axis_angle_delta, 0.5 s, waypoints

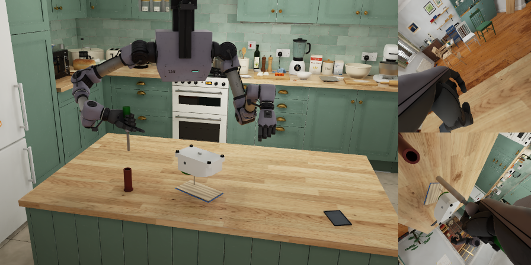R 337 -255 336, 68 72 -13, -71 61 -35, 0, tips 33 78 94, 26 110 122, 5 38 66, -11 32 64, -25 28 65. L 501 300 314, 0 0 -100, -96 26 0, 11, tips 16 -28 108, 23 -65 110, 5 -43 74, -11 -40 66, -27 -38 59. Base. Camera 2016 -204 901, -93 14 -33, 14 99 1

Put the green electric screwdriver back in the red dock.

right position: -2.2 -4.5 -6.8; rotation: -0.42 0.62 -0.66 2.5; thumb: 0.0 0.0 -0.1; index: 0.0 -0.1 0.0; middle: 0.2 0.7 -0.8; ring: 0.1 0.9 -1.0; little: -0.1 1.1 -1.9
left position: 0.0 0.0 0.0; gripper: 1.2; thumb: 0.0 0.0 0.0; index: 0.0 0.1 0.0; middle: 0.0 0.0 0.0; ring: 0.0 0.0 0.0; little: 0.0 0.0 -0.1
